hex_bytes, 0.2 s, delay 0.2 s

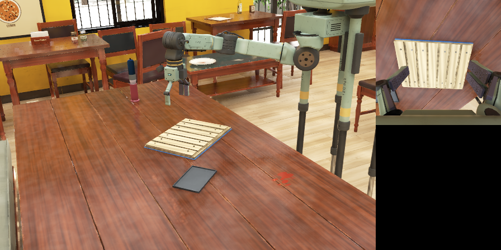R -74 537 1537, -2 100 1, 48 0 87, 120. Base. Camera 690, -2 39 92, 100 5 0

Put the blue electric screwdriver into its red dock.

7D57D17FA8027F6814008800800800
